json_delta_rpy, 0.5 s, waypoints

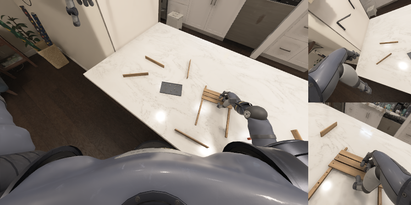R 415 -414 23, 27 28 -92, 89 -43 13, 17, tips 17 24 107, 17 69 108, 7 44 74, -10 40 66, -22 39 59. L 477 187 464, 0 0 -100, -100 0 0, 96, tips 15 12 123, 21 -106 124, 4 -106 125, -13 -107 122, -28 -104 102. Base. Camera 114 -2 595, 47 -1 -89, -2 -100 0

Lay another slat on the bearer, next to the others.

{"right": {"position": {"x": 0.0, "y": 0.1, "z": 0.1}, "thumb": {"thumb_x": 0.4, "thumb_y": -0.6, "thumb_z": 0.4}, "index": {"index_x": 0.1, "index_y": -0.3, "index_z": -0.1}, "middle": {"middle_x": 0.0, "middle_y": 0.0, "middle_z": -0.8}, "ring": {"ring_x": 0.0, "ring_y": 0.0, "ring_z": -0.2}, "little": {"little_x": 0.1, "little_y": -0.1, "little_z": -0.4}}, "left": {"position": {"x": 130.6, "y": -46.0, "z": -134.9}, "rotation": {"roll": -8.3, "pitch": 0.1, "yaw": 2.8}}}
